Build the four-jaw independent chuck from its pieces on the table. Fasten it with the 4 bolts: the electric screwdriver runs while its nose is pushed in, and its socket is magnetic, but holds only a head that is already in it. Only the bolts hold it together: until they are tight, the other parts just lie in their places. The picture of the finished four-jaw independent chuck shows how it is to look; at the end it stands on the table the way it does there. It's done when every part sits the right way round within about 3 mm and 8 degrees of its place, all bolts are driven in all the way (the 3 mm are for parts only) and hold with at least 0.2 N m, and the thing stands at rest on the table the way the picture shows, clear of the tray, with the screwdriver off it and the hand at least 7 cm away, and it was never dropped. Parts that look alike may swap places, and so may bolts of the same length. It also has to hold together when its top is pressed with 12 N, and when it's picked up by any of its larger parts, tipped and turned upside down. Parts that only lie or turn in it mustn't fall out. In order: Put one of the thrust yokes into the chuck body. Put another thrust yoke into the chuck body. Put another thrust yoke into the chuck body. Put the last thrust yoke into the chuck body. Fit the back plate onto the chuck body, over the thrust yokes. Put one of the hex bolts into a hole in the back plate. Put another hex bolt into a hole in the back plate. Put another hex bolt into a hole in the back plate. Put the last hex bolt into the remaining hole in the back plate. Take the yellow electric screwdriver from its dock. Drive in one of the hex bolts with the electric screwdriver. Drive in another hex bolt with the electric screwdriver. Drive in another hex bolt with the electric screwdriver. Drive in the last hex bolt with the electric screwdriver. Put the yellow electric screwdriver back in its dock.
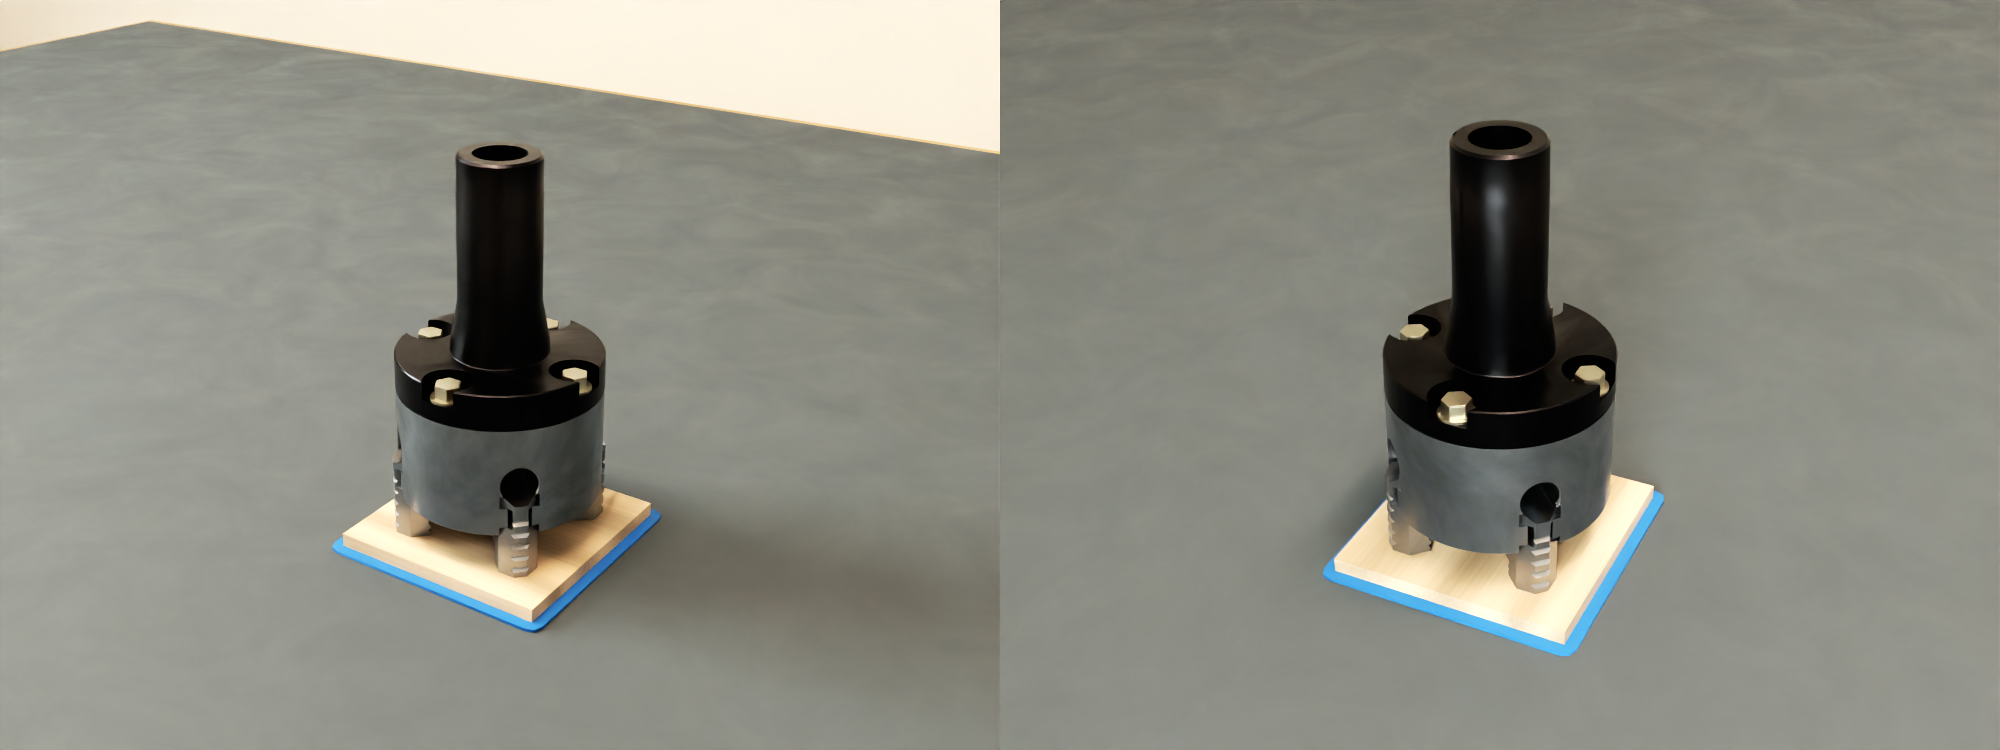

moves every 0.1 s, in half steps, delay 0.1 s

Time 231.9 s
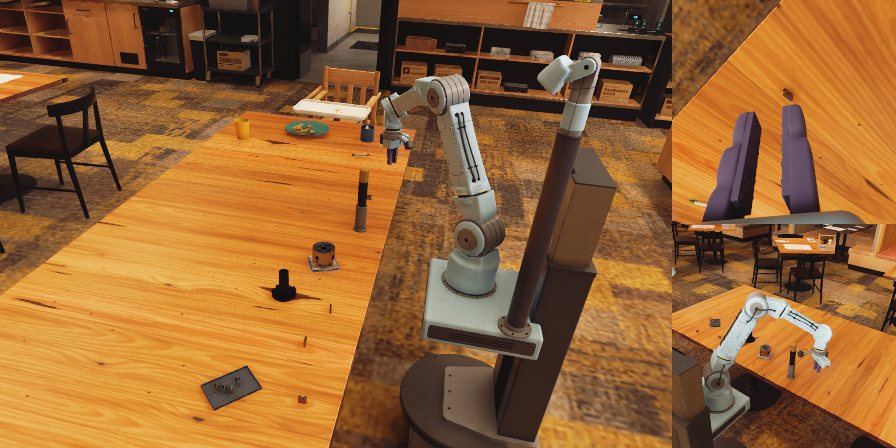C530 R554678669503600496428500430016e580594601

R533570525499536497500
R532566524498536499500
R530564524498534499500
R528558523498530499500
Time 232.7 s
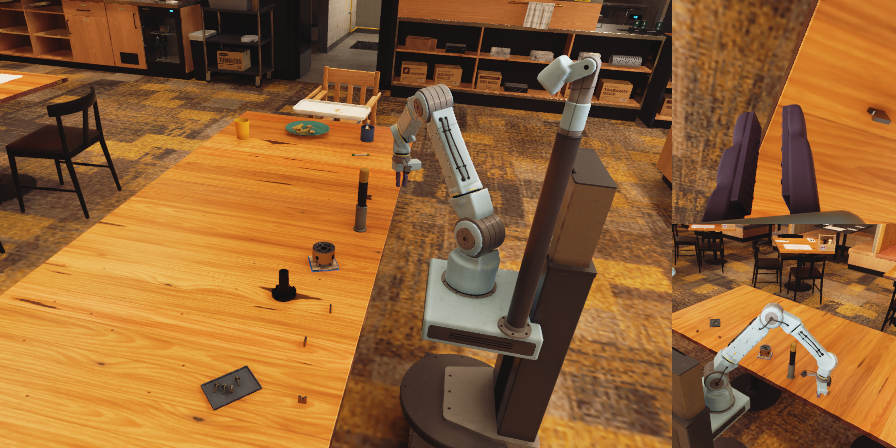C530 R566703679502600491405500469016e574605617

hold
hold
R500500500
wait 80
R500498500
R500490500
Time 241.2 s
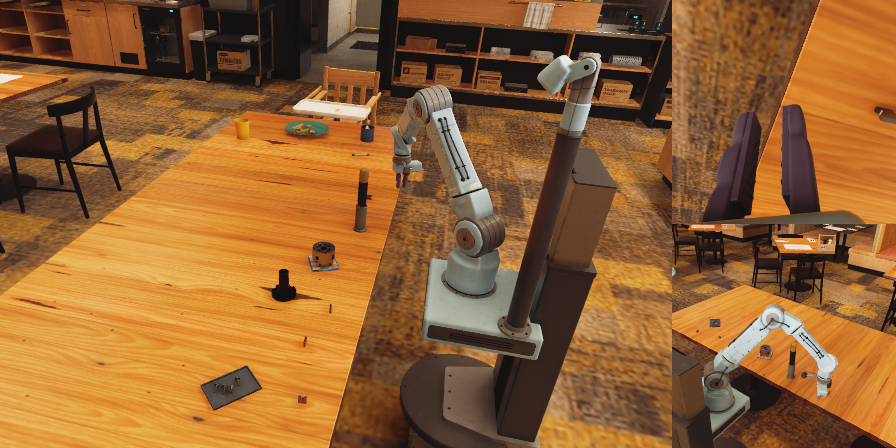C530 R566705679502600491405500470016e574606618

R500476500e498474499
R500460500e497456501
R500450500e497444503
R501444498e497438503
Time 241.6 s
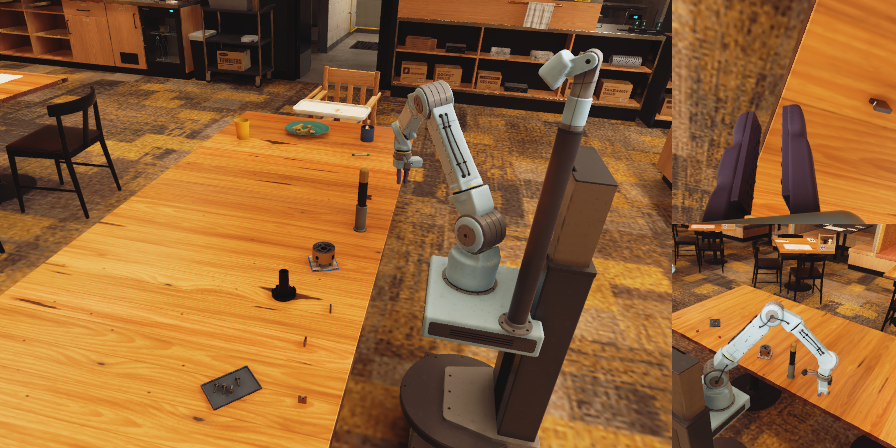C530 R566699679502600491405500470016e574601618

R501442498e496434505
R500444500e495432507
R499450502e494436511
R500462500e493444512
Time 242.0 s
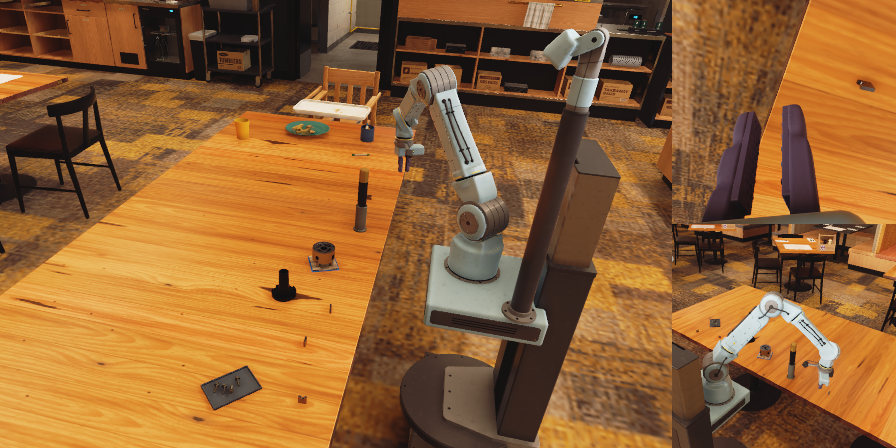C530 R566686679502600491405500470016e574590617

R500480500e493458512
hold
hold
hold
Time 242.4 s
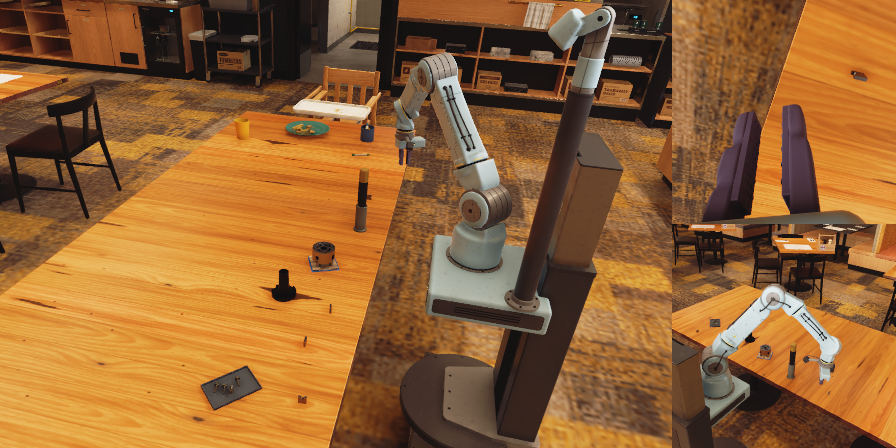C530 R566681679502600491404500470016e574583618

hold
hold
hold
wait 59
R496496492500502500500
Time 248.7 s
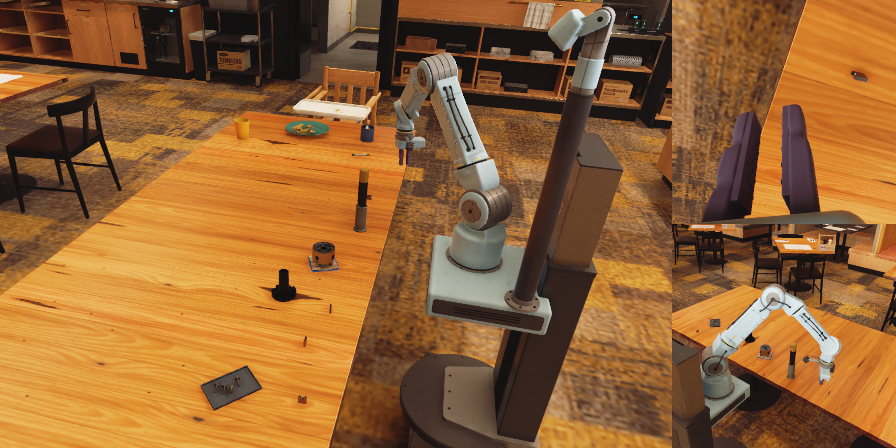C530 R566681679502600491405500470016e574583618

R492494482502502501500
R485488465504502501500
R479484447504504500500
R471476429506504500500
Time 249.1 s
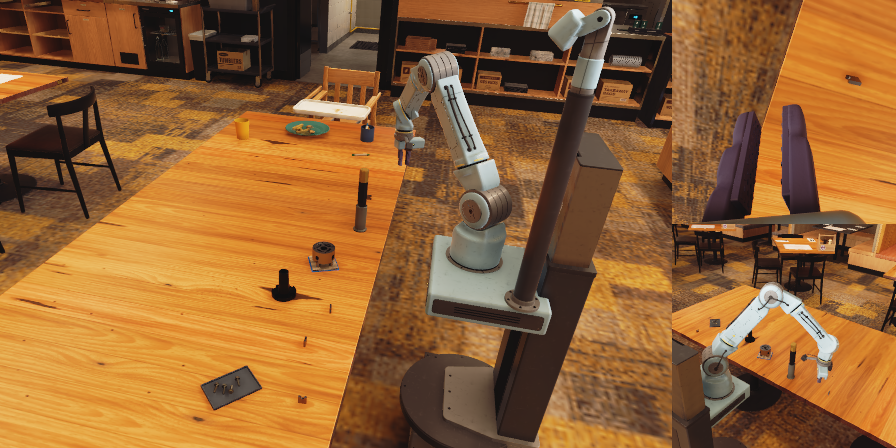C530 R565680675502600493404500472016e574581614

R465470417506504502500
R463466410506506502500
R461468404508506503500
R462472407508504501500
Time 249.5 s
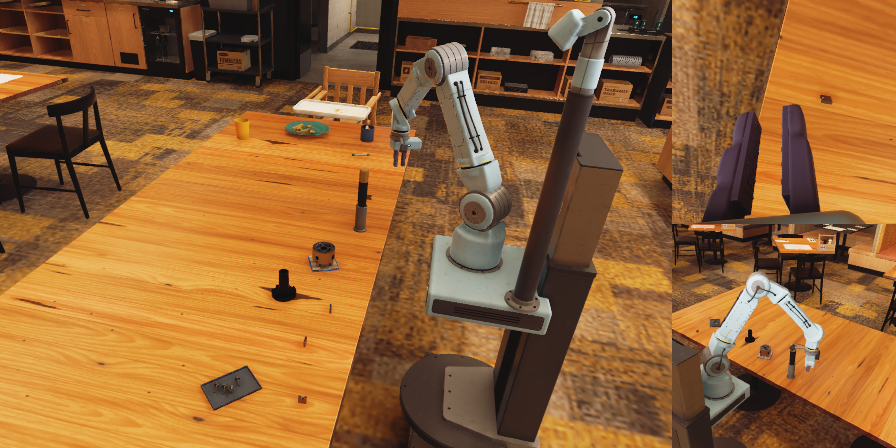C530 R557674657501600497403500475016e575572598

R463476410506504500500
R459482408506506502500
R460488406506506502500
R461494404506504500500
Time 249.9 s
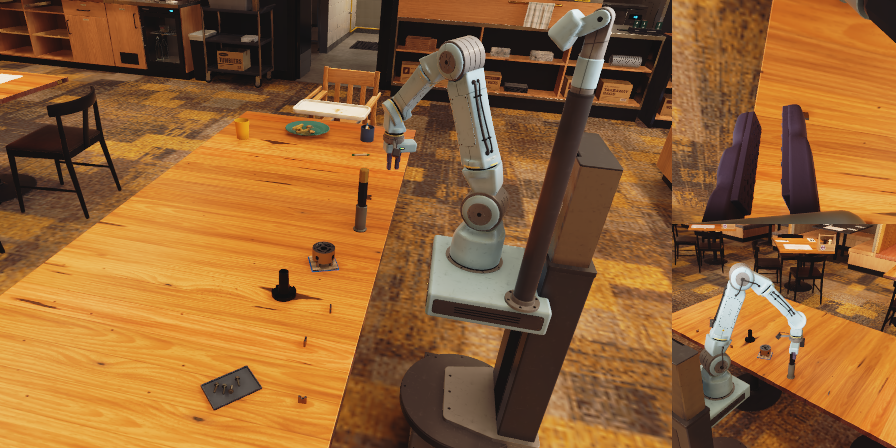C530 R549668637499600503402500479016e581565581

R461498404508504501500
R461500403508506503500
R461500398506506502500
R460500400506506500500
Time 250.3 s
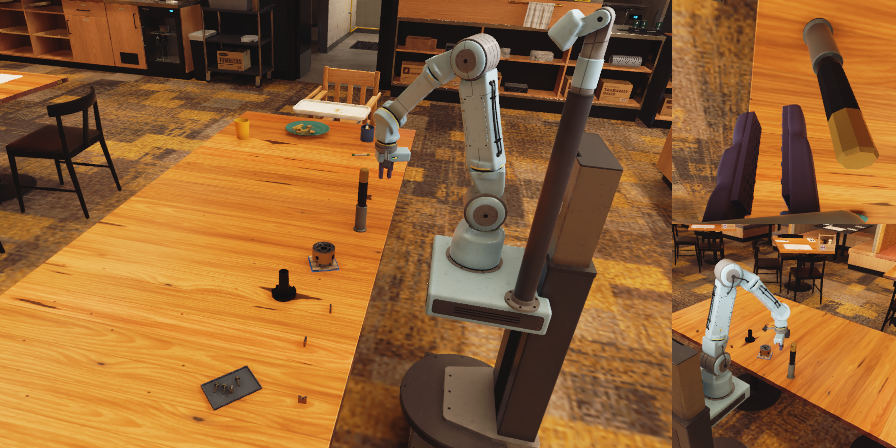C530 R540668615499600510401500483016e587562571

R460502400506506500500
R461502403506506502500
R461502403508506503500
R460500400508506501500
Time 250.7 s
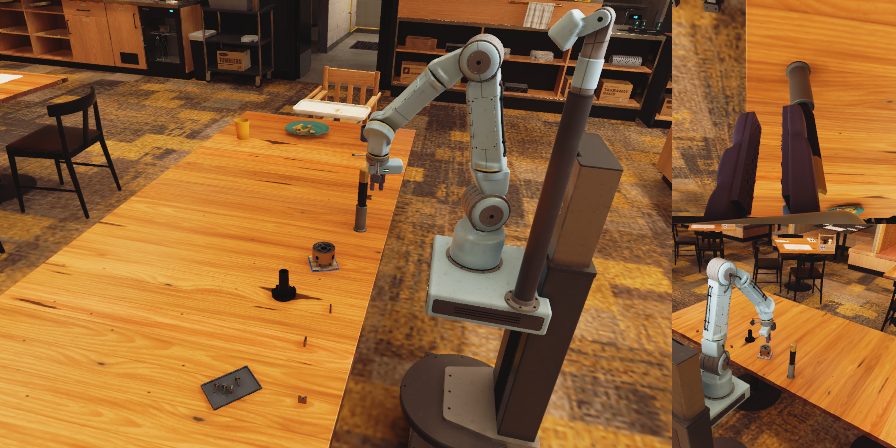C530 R532668593498599515401500487016e588561565

R460498400506506500500
R459498404506504500500
R459498404506504500500
R458500406506506502500
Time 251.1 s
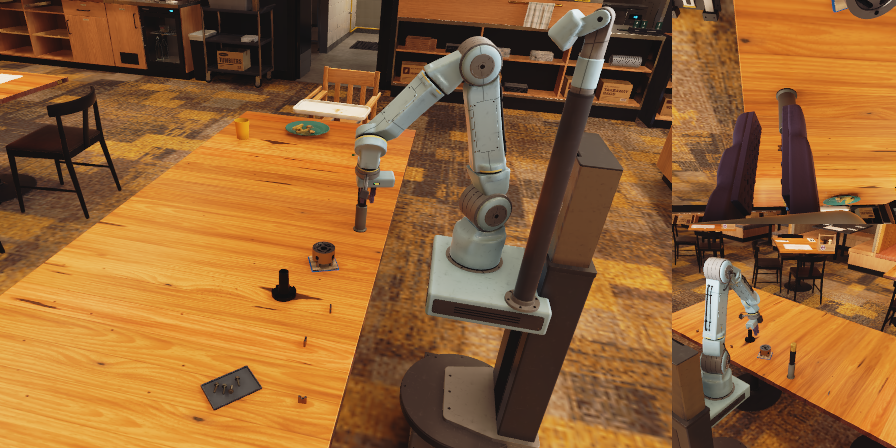C530 R523667571499598521400501491016e584562558

R460502406508506503500
R461502404508504501500
R463502403506504500500
R464502401506506500500
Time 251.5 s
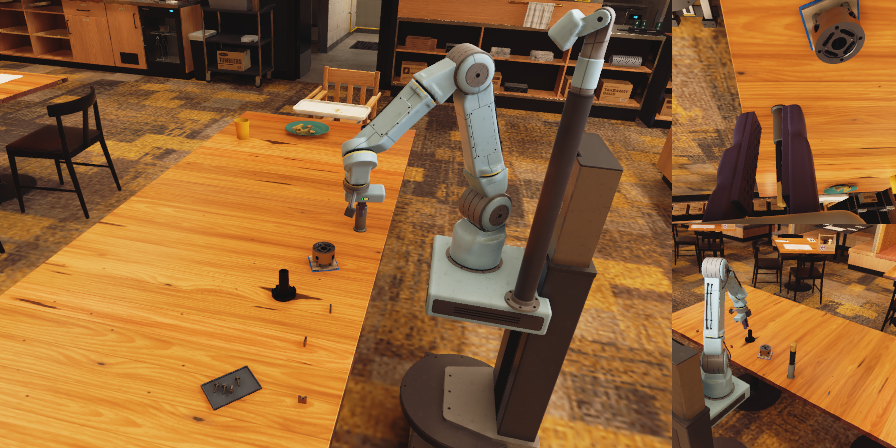C530 R514668550499596527400500495016e576566548

R463500399508506501500
R460504400508504501500
R462510407506504500500
R462524411506506500500
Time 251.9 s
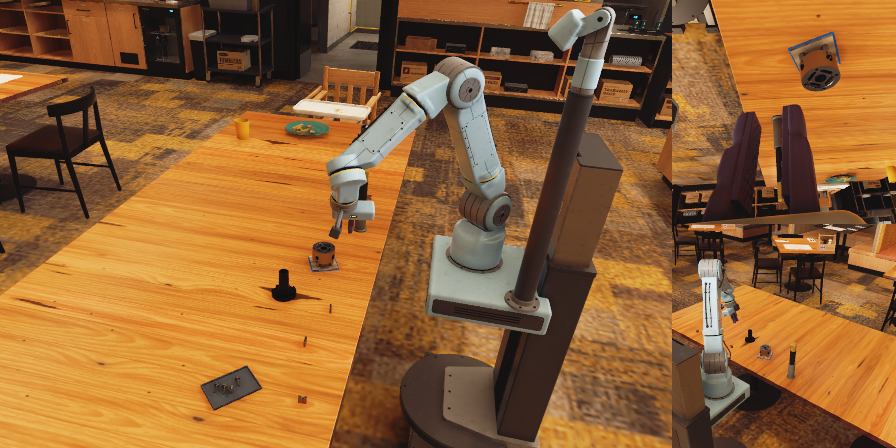C530 R506668528500594533400500500016e568572536

R463540414506506500500
R465554421506504500500
R468564426508504501500
R470566431508504501500
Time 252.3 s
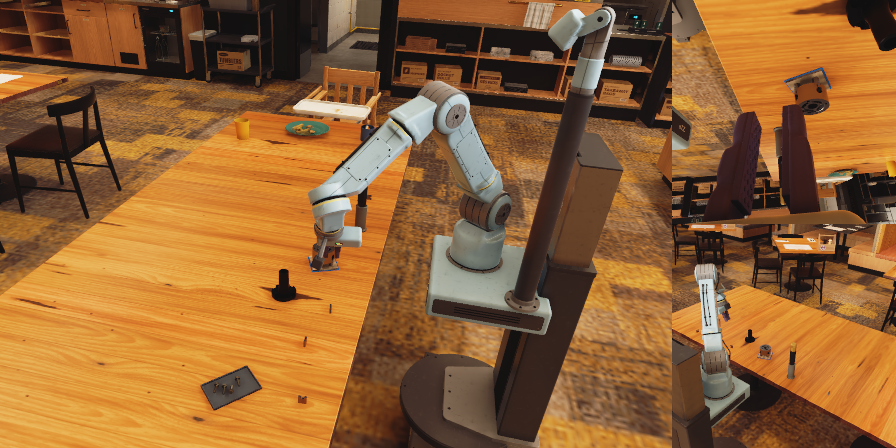C530 R498676509502593538400500504016e557583521

R471568429506504500500
R471570429507506498500
R471570429507504498500
R471568434506504500500
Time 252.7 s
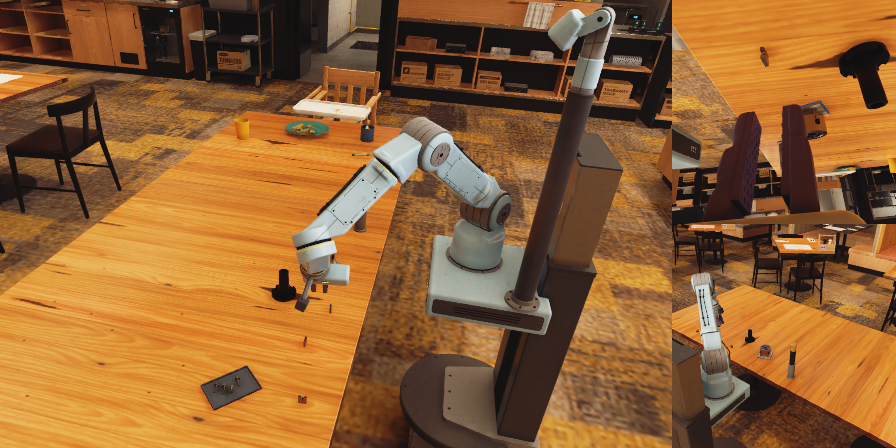C530 R491691493504590544400500508016e548600507

R473568439508506501500
R479566454511506500500
R483562470511508498500
R489546490511508500500
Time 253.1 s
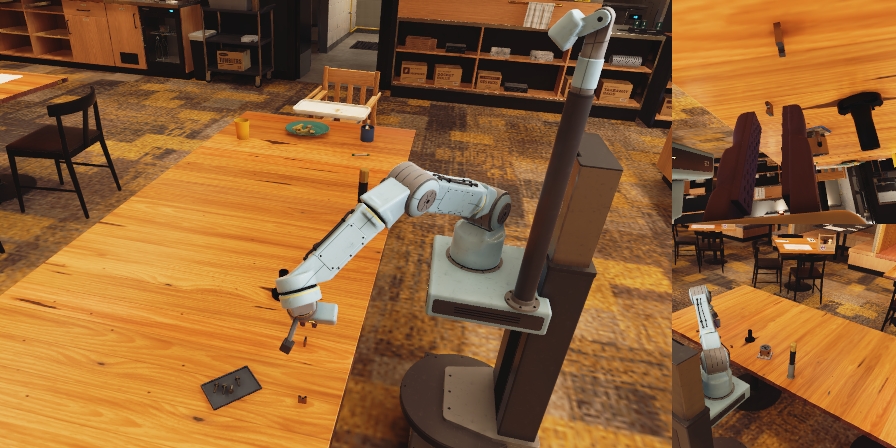C530 R486706480506587550401500513016e542622496

R497534501511508500500
R502524505509506499500
R502516505504504500500
R501508503503502499500
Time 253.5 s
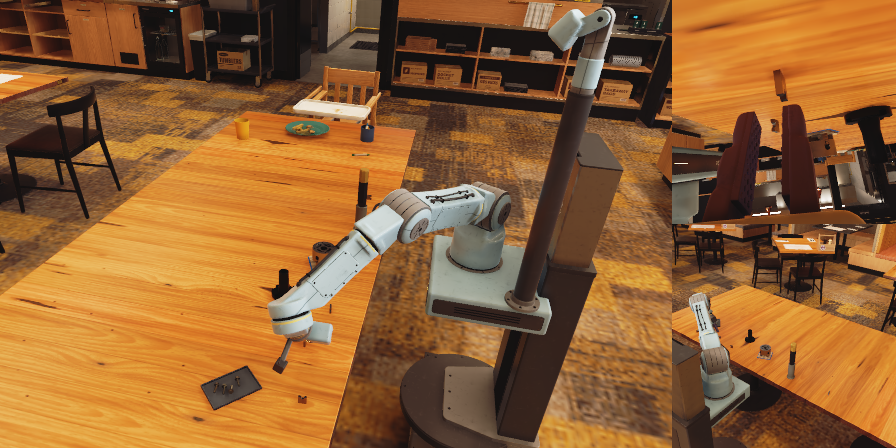C530 R485714479510582556402500519016e539635492

hold
hold
hold
hold
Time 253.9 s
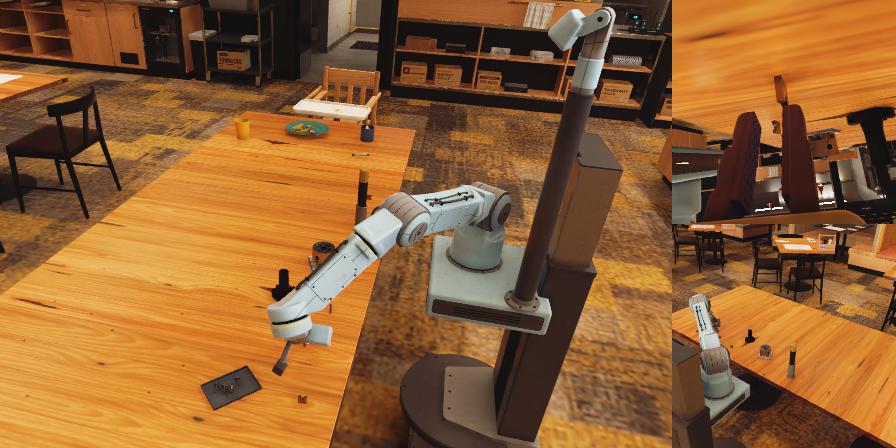C530 R485715480511582557402500520016e539636492

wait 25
R499502502500498500500
R499504504500496500500
R497510508500496500500
R498518512500496500500
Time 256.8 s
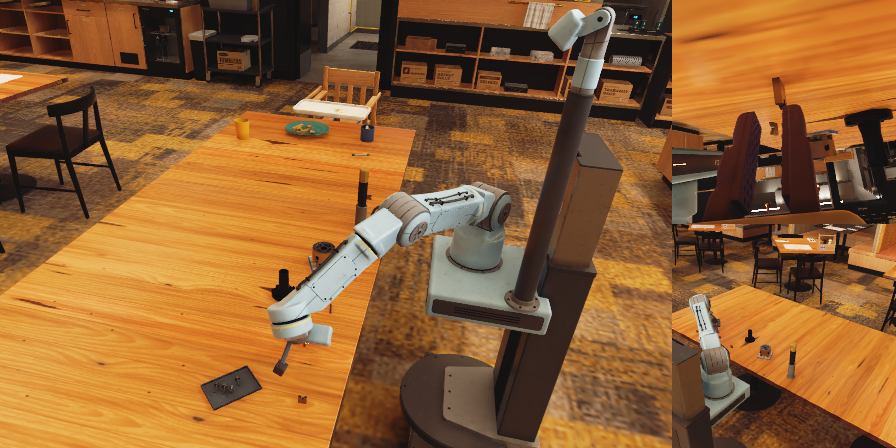C530 R485716480510582557402500518016e539636492

R500522513500496500500
R503516510
R502510505
R504504501
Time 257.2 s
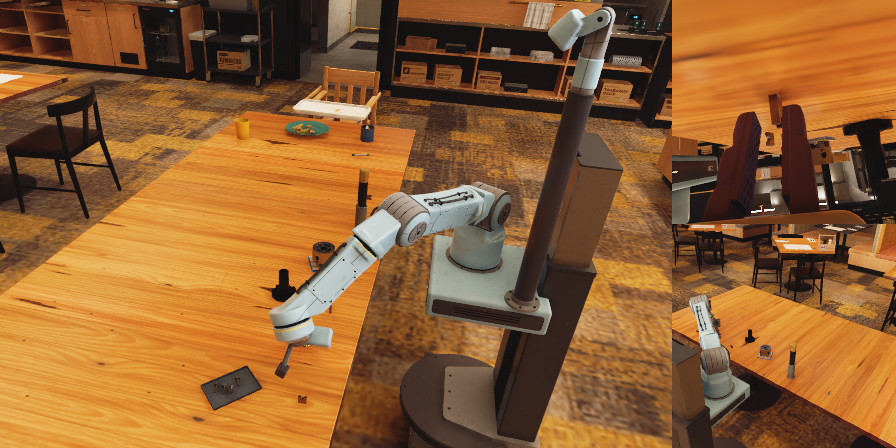C530 R485720483509582557401500516016e539636492

hold
hold
R500500500500500500484
hold
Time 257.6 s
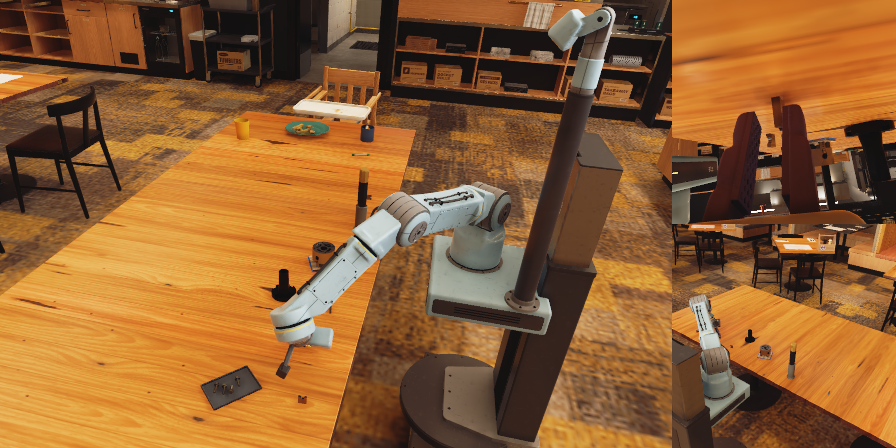C530 R485720483509582557401500516016e539636492

hold
hold
hold
hold
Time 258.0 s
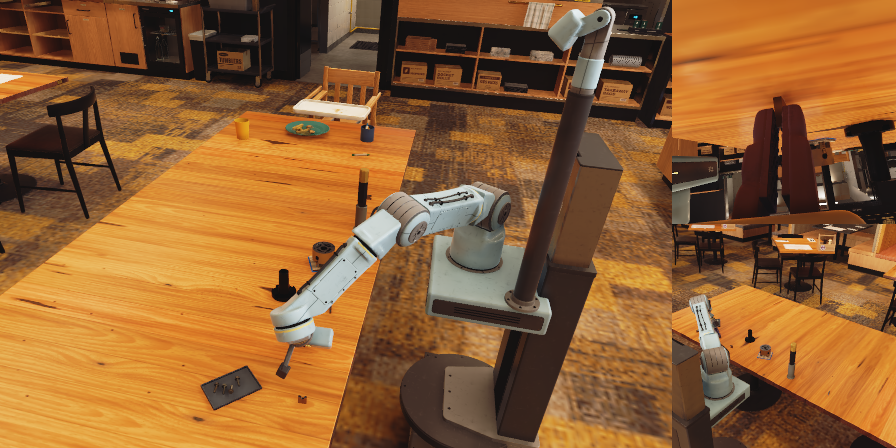C530 R485720483509582557401500516004e539636492

hold
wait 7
R500498500497498501500
R500494500493496502500
R500492500487492501500
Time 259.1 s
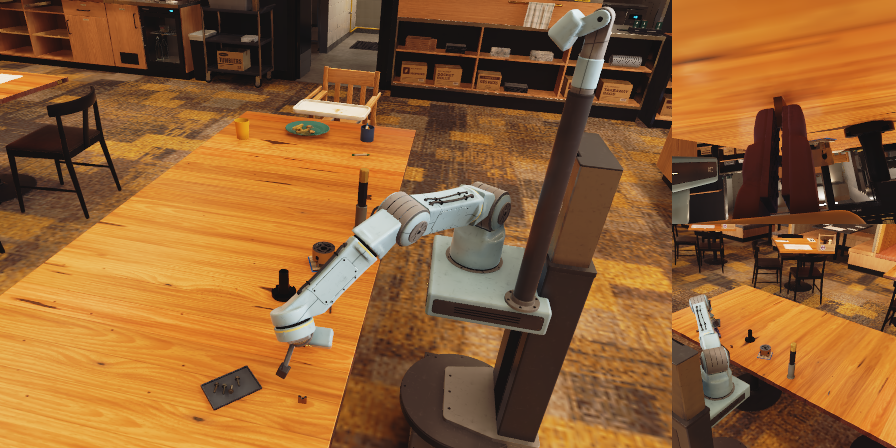C530 R485720483508582557401500515004e539635492

R500492500480484501500
R500492500476480502500
R500494500472478500500
R500498500470478500500
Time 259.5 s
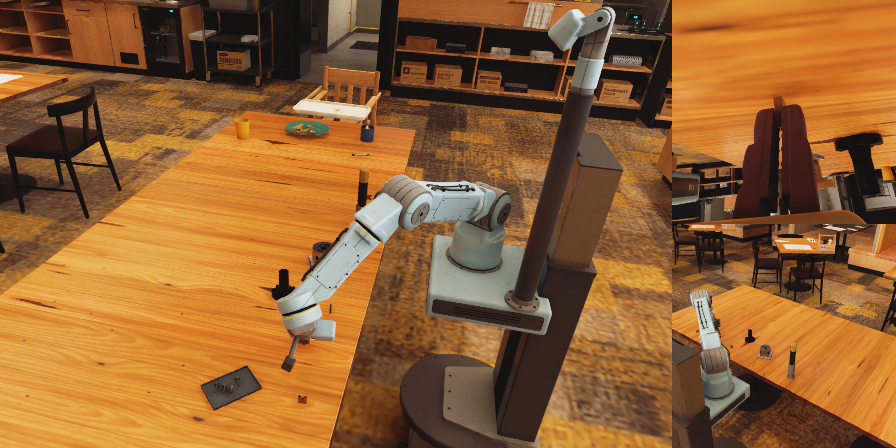C530 R485718483502589545400500504004e540625496

R502498501471478498500
R502498501472478496500
R500498500472478496500
R500498500472478496500
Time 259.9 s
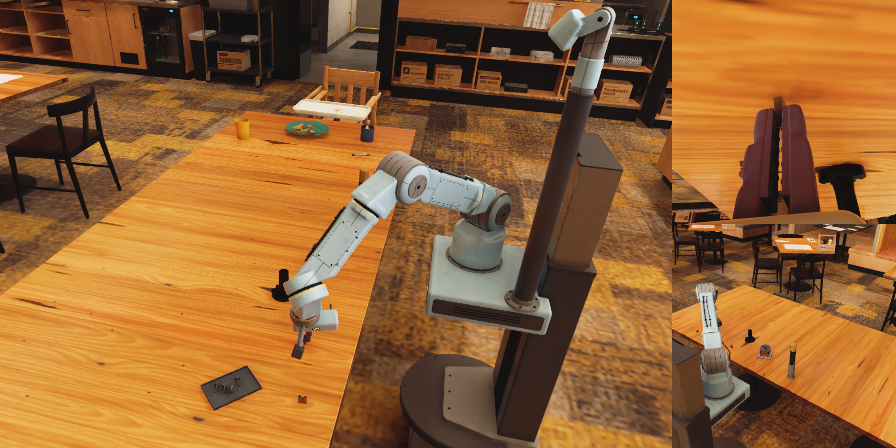C530 R485718483497597525401501487004e538615506

R500500500472480494500
R499500502471478492500
R499500502472478490500e462496573
R500500500474478490500
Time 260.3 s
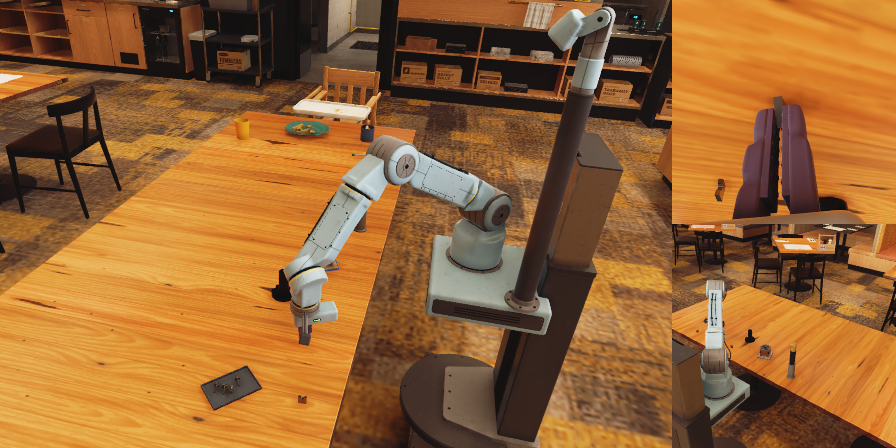C530 R486718483500600503404501471004e532610518

R500502500474478490500
R500500500473478488500
R500500500473478486500
R500500500476478485500
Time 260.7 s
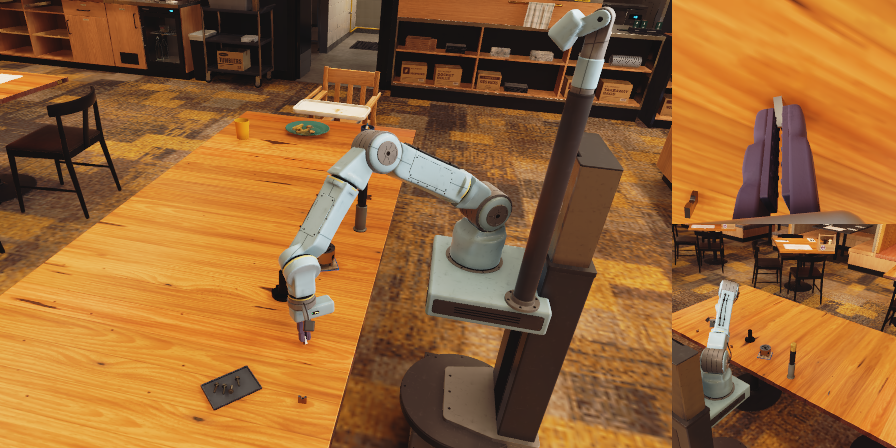C530 R486718483509598484411500455004e524612533

R500502500476478485500
R499500502476478485500
R500500500476478483500
R498500499477478481500
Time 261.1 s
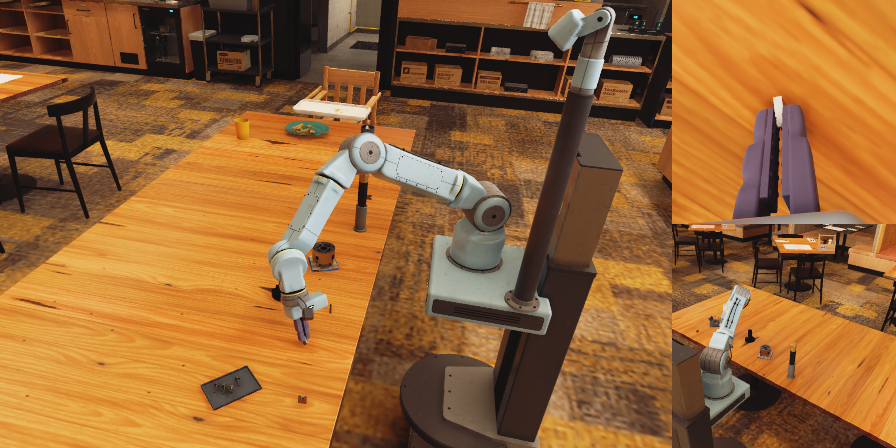C530 R486718483524592469420500440004e517620546

R498502499480478480500
R500502500480478480500
R500502500480480480500
R500502500480480478500
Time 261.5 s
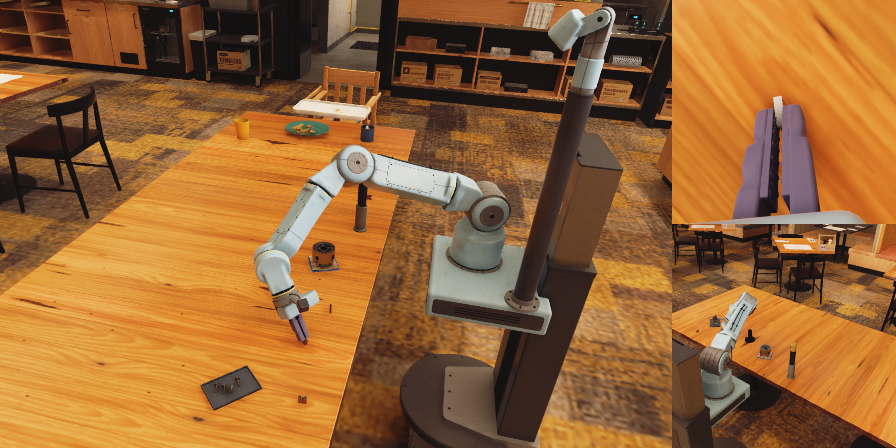C530 R486718483543581460431501427004e512632552

R500502500482478479500
R501504498484478479500
R501506498486480480500
R501510498489486483500
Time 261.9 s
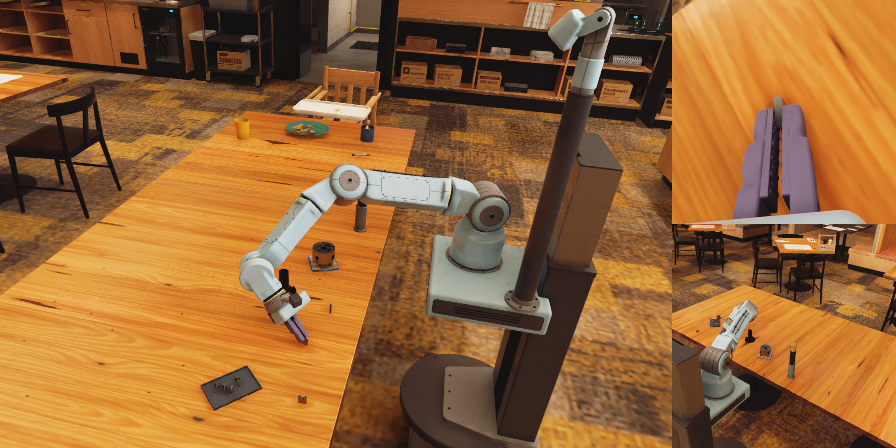C530 R485718483562567459444500417004e509646551

R501510498494490487500
R500506500496494492500
hold
R500504500500500500514
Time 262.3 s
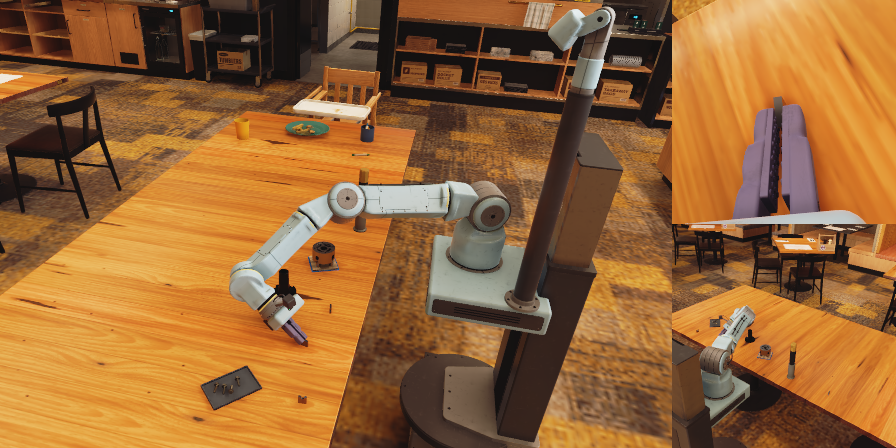C530 R485719483572557460451501413004e508655546

R501504498502500501510
hold
hold
R499500502
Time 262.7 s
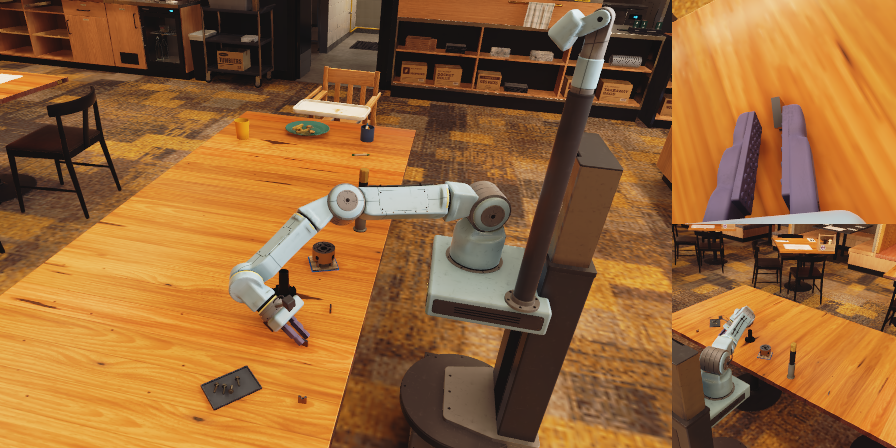C530 R485720482572557461452501412015e508656546

hold
hold
hold
hold
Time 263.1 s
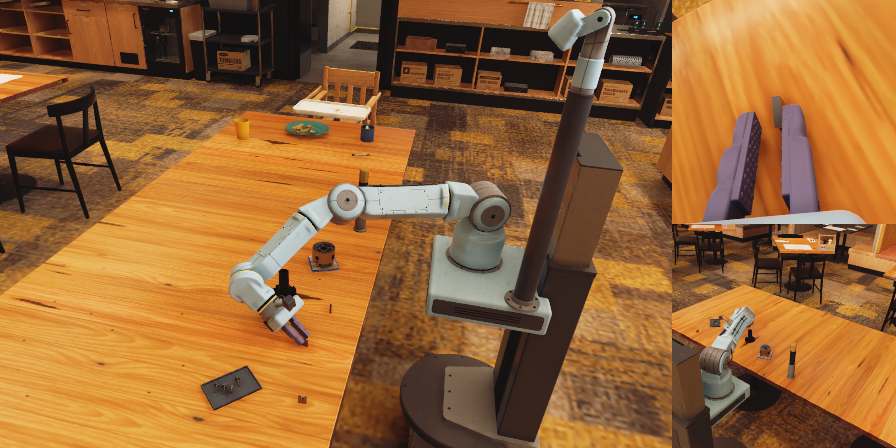C530 R485720482572557461452501413016e508656546

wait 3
R501498498499500502500
R501496498501500503500
R499496497505500508500
R500496496508500518500
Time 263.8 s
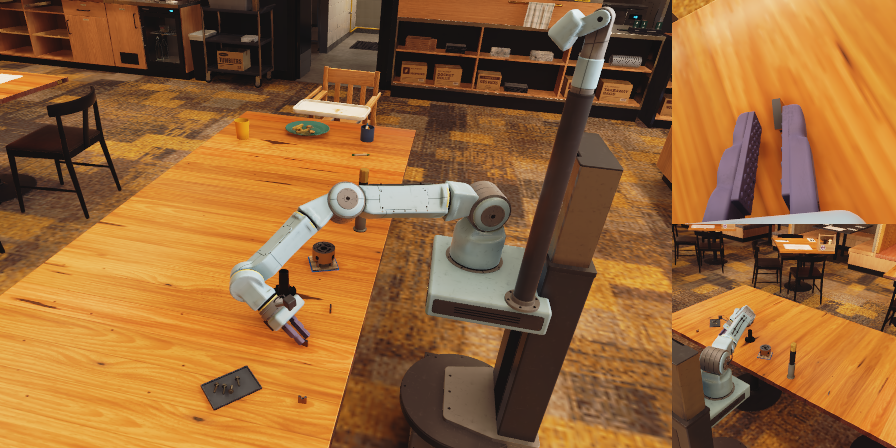C530 R485719482571559461452501413016e508655546

R503496497514500524500e504448506
R503496499517500530500
R503498499518500532500
R503496497518500532500
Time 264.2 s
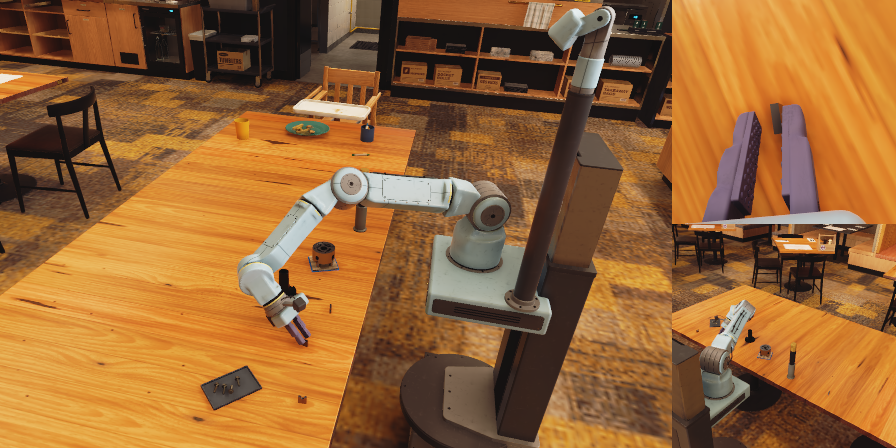C530 R486719482558575468452500412016e509644547

R503496497518500532500
R503498499518500532500
R503498497518500532500
R503498497518500532500
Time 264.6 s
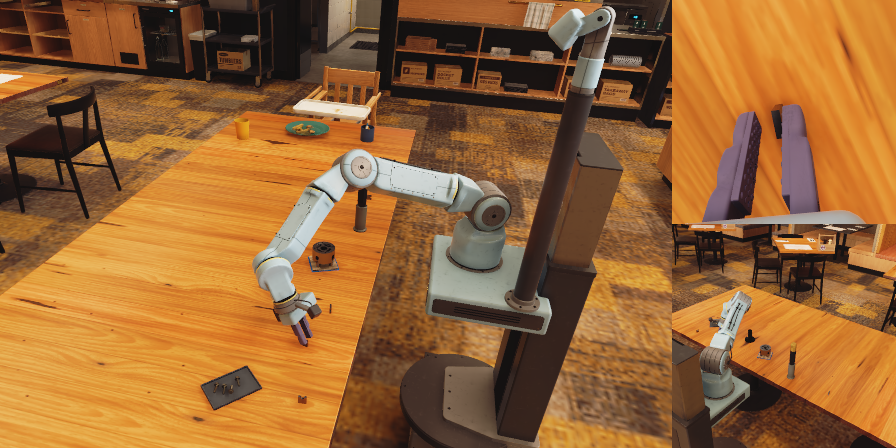C530 R487718481537591480452500413016e513630543

R504498500518500532500
R503498499518500532500
R503498499518500532500
R505498498519500530500
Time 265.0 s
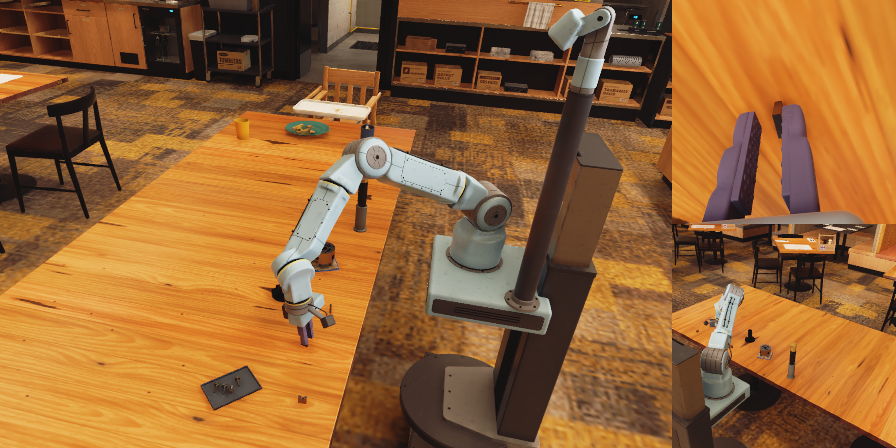C530 R487718481514599492452500413016e520618536

R504498500520500533500e542464445
R503498499518500532500
R503500499518500532500
R503500497518500532500
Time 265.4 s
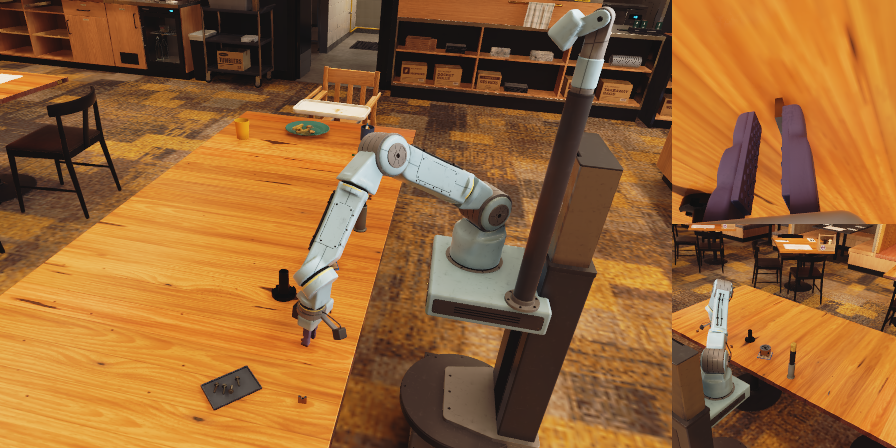C530 R488718481489599506452500413016e529610524

R503500497520500533500
R503498497520500533500
R505498498518500532500
R505500498517502530500
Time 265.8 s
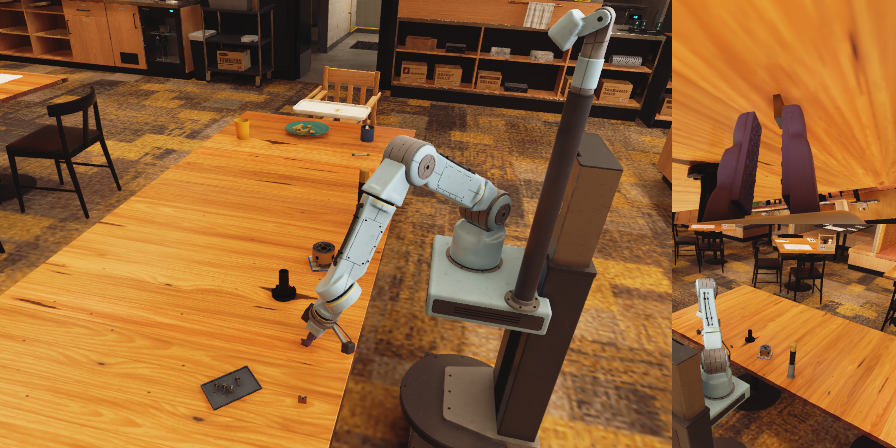C530 R489718480465592519452500412016e542607507

R503500499516502525500
R501500498512500519500
R500500500506500513500
R502500501502500505500
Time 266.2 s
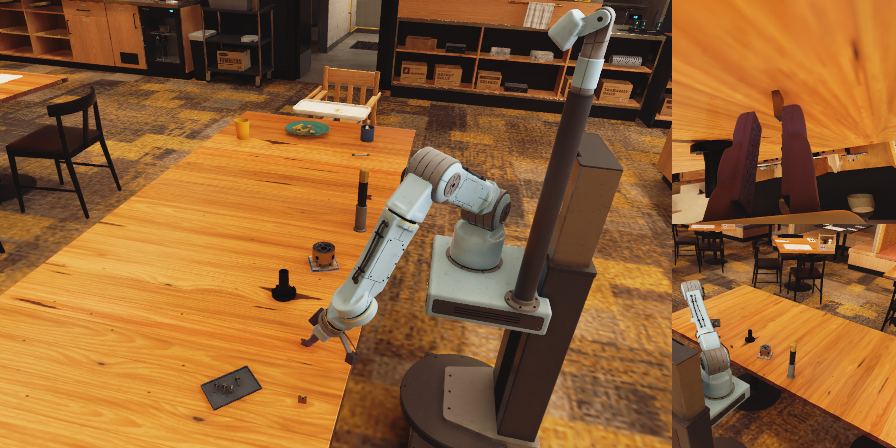C530 R489718480450582527452500413016e553609494

hold
R500500500
hold
hold
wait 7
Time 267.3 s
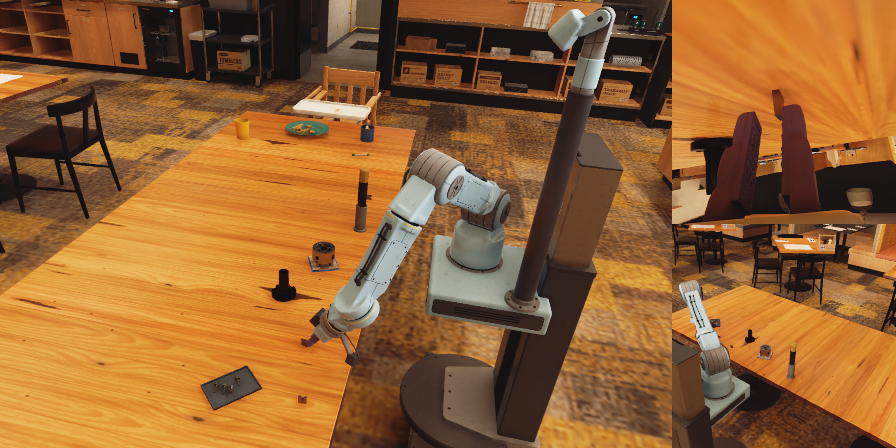C530 R489718480450582528451500413016e554610493

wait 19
R497502501
R495506502
R494512504
R494516504
R495514502
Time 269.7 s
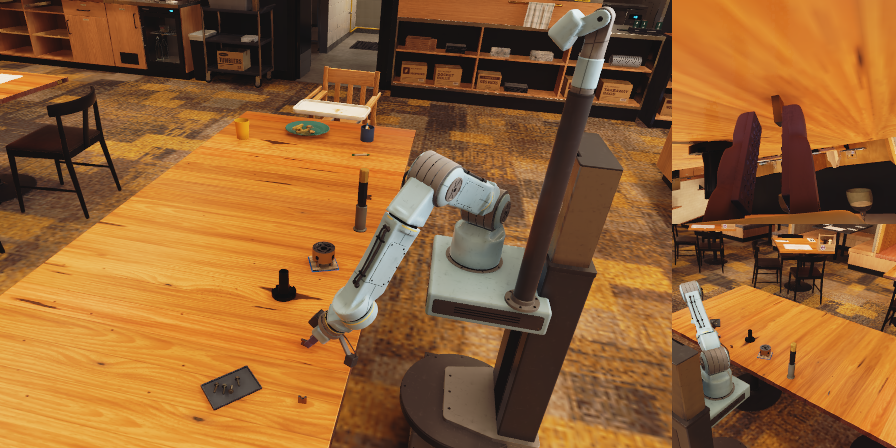C530 R488720480450582528452500413016e554611493

R495508502
R497504503
R500502504
hold
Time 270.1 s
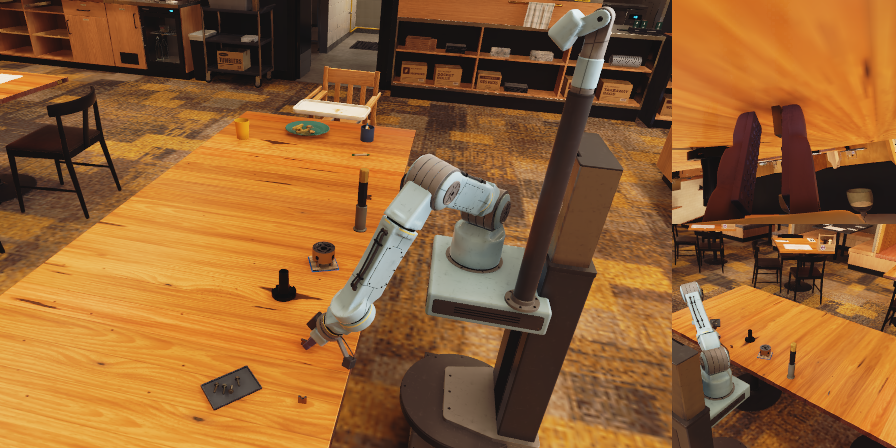C530 R487721481450582528451500413016e553613492

hold
R500500500500500500484
hold
hold
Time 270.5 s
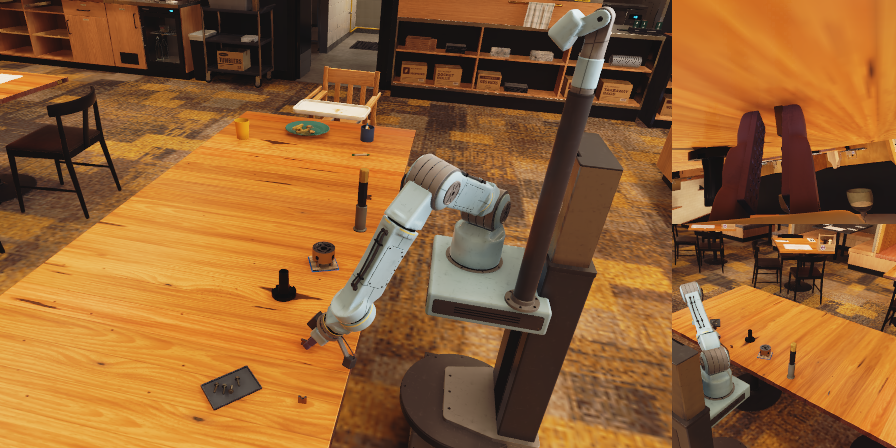C530 R488721481450582528451500413006e553612492

hold
hold
hold
hold
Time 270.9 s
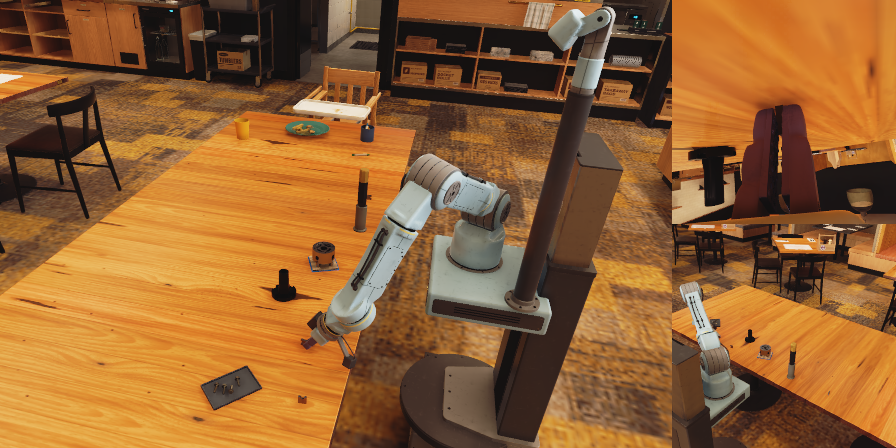C530 R488721481450582528451500413004e553612492

hold
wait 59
R500496500501500498500
R500490500499500497500
R498478506496500494500
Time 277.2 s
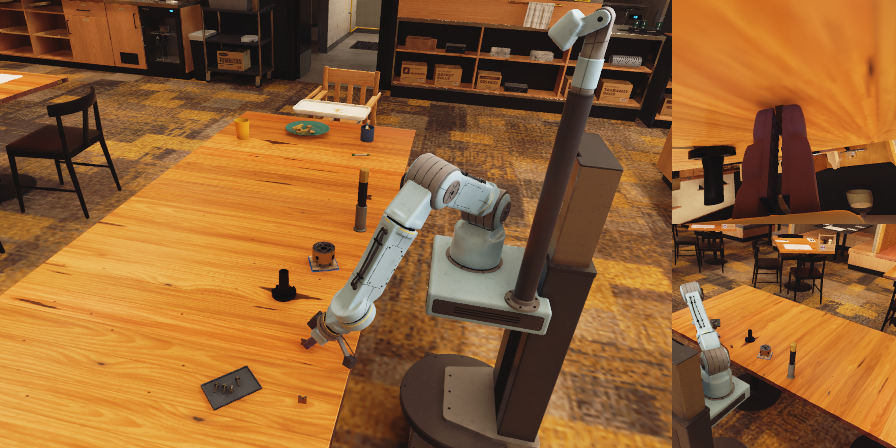C530 R488721481450582528451500413004e553612492

R501468513492500486500
R504462529490502481500
R506462547487502476500
R508466565483502470500
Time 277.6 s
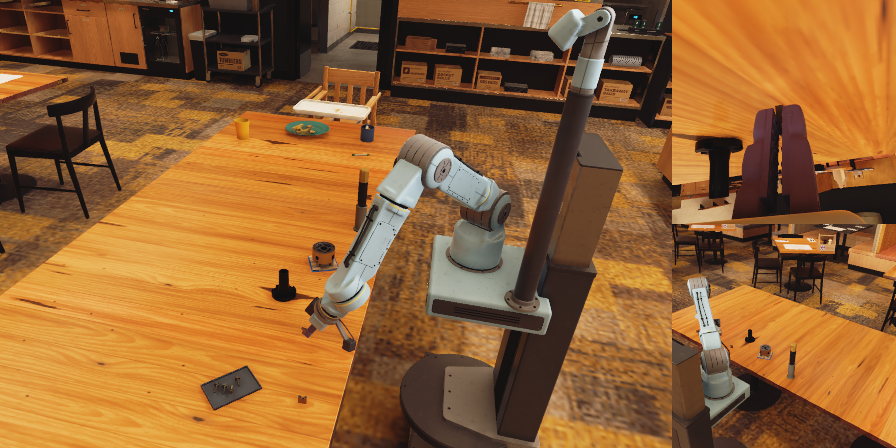C530 R488714486460588523451500413004e549605502

R509474580482502468500
R509478591480502467500e463462618
R510478593480502467500e474468612
R510478593480500467500e479476609
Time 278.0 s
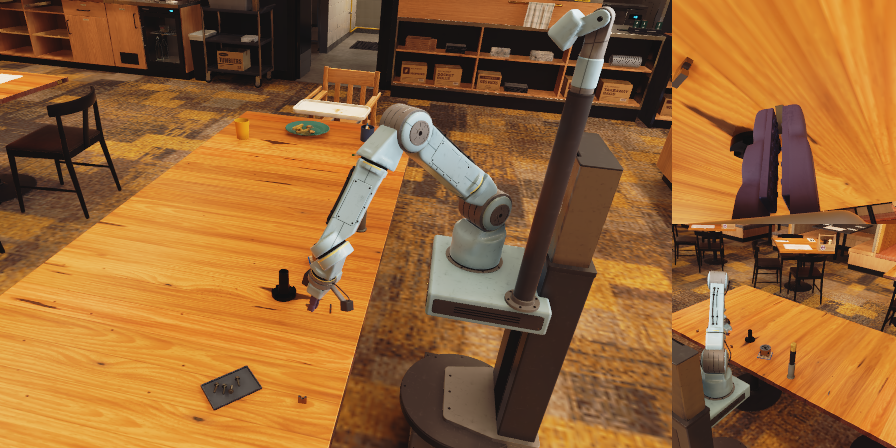C530 R490708503482598511449500414004e540595526

R509480597481500465500e480484608
R510482595481502465500e481494604
R509482597478502466500
R509482597478502466500
